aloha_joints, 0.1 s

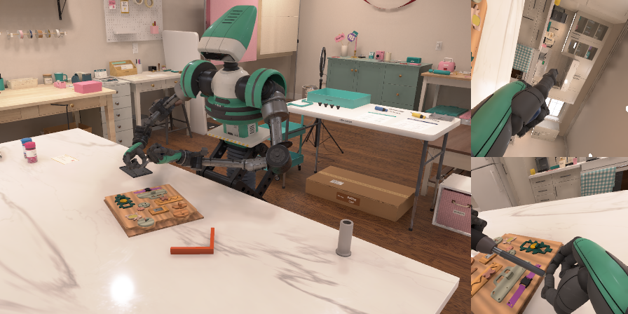R joints 17 55 -34 119 39 -27 70, 489 -99 82, 13 76 -64, 99 -10 9, 0, tips 17 39 106, 19 51 108, 6 44 65, -10 42 58, -21 41 53. L joints 35 36 -65 109 97 50 77, 520 29 246, 42 -50 75, -90 -21 37, 0, tips 66 -95 79, 21 -40 77, 5 -39 76, -11 -34 72, -29 -43 74. Torso joints 229. Base. Camera 1405 1267 713, -70 -63 -34, -68 74 2
[0.604, 0.635, -1.136, 1.906, 1.694, 0.880, 1.351, 0.00, 0.066, -0.095, 0.079, 0.021, -0.040, 0.077, 0.005, -0.039, 0.076, -0.011, -0.034, 0.072, -0.029, -0.043, 0.074, 0.290, 0.952, -0.590, 2.074, 0.677, -0.480, 1.225, 0.00, 0.017, 0.039, 0.106, 0.019, 0.051, 0.108, 0.006, 0.044, 0.065, -0.010, 0.042, 0.058, -0.021, 0.041, 0.053, 0.229, 0.000, 0.000, 0.000]

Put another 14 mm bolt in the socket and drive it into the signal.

[0.603, 0.631, -1.136, 1.905, 1.694, 0.883, 1.352, 0.00, 0.064, -0.095, 0.080, 0.022, -0.041, 0.072, 0.005, -0.041, 0.071, -0.011, -0.036, 0.067, -0.029, -0.043, 0.072, 0.290, 0.950, -0.589, 2.076, 0.674, -0.483, 1.226, 0.00, 0.018, 0.041, 0.106, 0.020, 0.048, 0.106, 0.006, 0.044, 0.065, -0.010, 0.041, 0.058, -0.021, 0.040, 0.054, 0.229, 0.000, 0.000, 0.000]
